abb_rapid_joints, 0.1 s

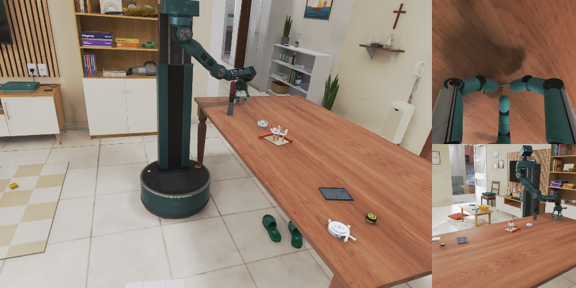R joints -100 44 51 40 -103 83, -78 486 26, 0 0 -100, 91 41 0, 24, tips 0 -20 137, 17 10 136, -18 10 137. Torso joints 617. Base. Camera 1743 -353 627, -84 32 -44, 31 95 8
MoveAbsJ [-100.3,43.6,51.4,39.8,-102.8,82.6], vmax, fine, tool0;
g_MoveTo 23.9;
Set_thumb [0.0,-20.3,136.5];
Set_index [17.4,10.0,136.4];
Set_middle [-17.7,10.2,136.6];
Set_torso [616.9];
Set_base [0.0,0.0,0.0];

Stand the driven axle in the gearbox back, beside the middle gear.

MoveAbsJ [-100.4,43.8,46.7,39.3,-99.1,79.8], vmax, fine, tool0;
Set_thumb [0.0,-20.7,136.6];
Set_index [17.2,10.2,136.8];
Set_middle [-18.1,10.1,136.9];
